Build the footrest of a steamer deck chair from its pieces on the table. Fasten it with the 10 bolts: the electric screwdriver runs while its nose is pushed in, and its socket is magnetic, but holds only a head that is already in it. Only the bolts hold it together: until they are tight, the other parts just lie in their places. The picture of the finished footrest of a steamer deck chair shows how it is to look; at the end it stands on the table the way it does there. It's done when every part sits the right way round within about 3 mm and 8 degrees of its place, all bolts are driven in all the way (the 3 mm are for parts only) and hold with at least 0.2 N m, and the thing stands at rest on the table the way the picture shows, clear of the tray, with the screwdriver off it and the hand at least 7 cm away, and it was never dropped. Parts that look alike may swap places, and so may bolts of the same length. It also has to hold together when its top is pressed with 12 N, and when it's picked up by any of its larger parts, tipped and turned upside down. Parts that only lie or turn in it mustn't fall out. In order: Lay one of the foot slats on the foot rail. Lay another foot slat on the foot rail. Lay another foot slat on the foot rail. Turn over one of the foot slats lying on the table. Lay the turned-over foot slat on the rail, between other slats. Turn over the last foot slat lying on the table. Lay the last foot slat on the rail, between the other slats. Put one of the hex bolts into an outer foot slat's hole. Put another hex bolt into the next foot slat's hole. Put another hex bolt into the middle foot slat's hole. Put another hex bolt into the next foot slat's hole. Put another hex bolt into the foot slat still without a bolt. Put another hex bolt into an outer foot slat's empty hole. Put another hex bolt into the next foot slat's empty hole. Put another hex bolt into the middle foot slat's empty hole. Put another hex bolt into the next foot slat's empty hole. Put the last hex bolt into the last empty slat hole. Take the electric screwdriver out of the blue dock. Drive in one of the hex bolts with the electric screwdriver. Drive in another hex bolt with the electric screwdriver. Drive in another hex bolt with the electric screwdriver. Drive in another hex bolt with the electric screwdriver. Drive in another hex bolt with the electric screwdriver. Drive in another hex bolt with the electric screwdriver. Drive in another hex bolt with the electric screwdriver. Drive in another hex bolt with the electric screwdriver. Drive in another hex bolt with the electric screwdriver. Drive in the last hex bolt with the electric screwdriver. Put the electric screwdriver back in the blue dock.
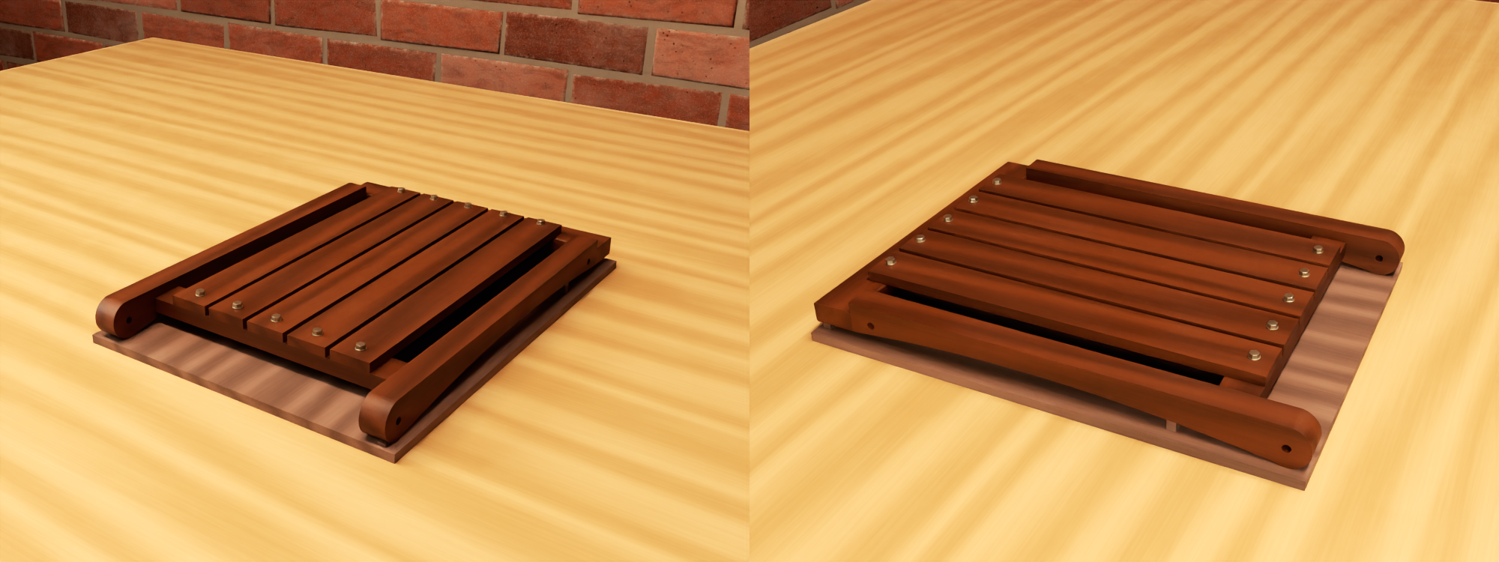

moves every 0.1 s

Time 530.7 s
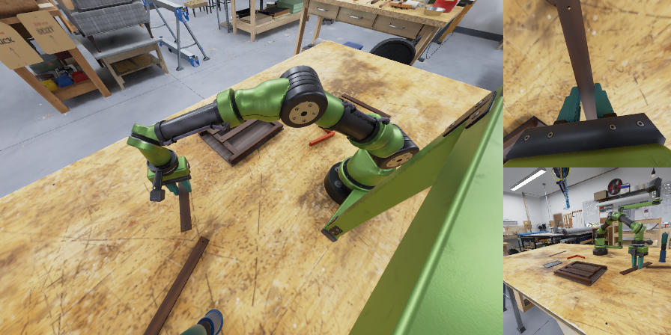C555 R449617315499600500403500474028e523538315

R526477533500515499500
R531487539500517499500
R533495541500519500500
R533499542500520500500
R532500542500521499500
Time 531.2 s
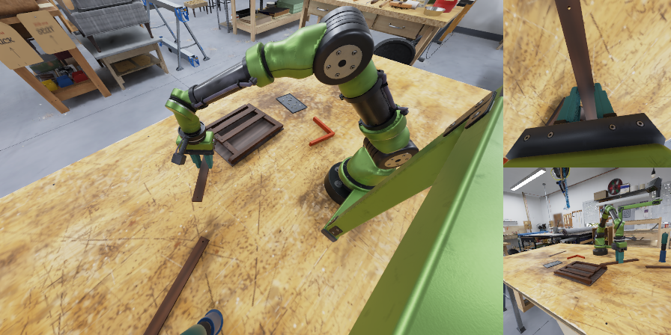C555 R466612336499600500400499508028e534523322

R532501541500522499500
R533501542500522500500
R534501544500522500500
R534501544500522499500
R533501543500521499500
